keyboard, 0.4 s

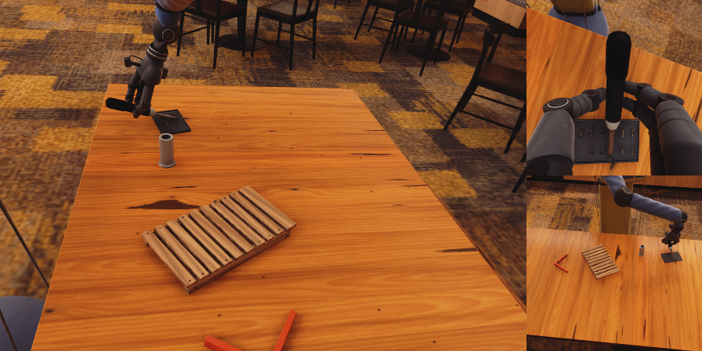R -339 644 1197, -37 92 -11, -41 -6 91, 22, tips 0 -22 175, 15 22 177, -15 22 177. Base. Camera 708, 6 58 81, 100 -10 0

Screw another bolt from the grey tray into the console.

> d3 f2 w1 x15
